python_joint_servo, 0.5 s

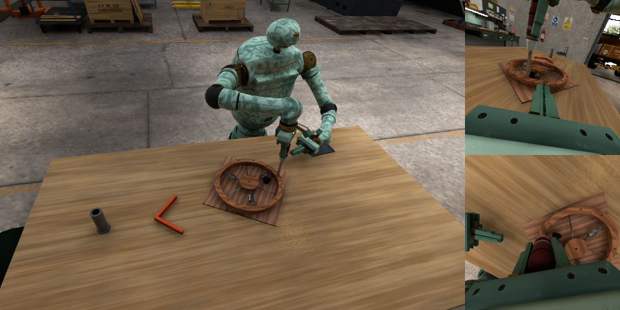R joints 118 47 -97 97 -114 104 -15, 565 -240 943, 8 6 -99, 52 -85 -1, 35. L joints 54 20 -61 90 -73 37 -83, 504 -111 845, 7 -99 -9, -100 -7 0, 2. Torso joints 210. Base. Camera 1127 -873 1631, -62 41 -66, 50 86 6
right.servo_j([2.053, 0.821, -1.698, 1.686, -1.998, 1.808, -0.262])
right.gripper.move(0.035)
left.servo_j([0.937, 0.348, -1.071, 1.570, -1.268, 0.640, -1.452])
left.gripper.move(0.002)
torso.move(0.210)
base.move(0.000, 0.000, 0.000)

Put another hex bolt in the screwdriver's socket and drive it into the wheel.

right.servo_j([2.063, 0.816, -1.700, 1.685, -2.000, 1.818, -0.263])
right.gripper.move(0.025)
left.servo_j([0.936, 0.348, -1.071, 1.570, -1.268, 0.640, -1.454])
left.gripper.move(0.000)
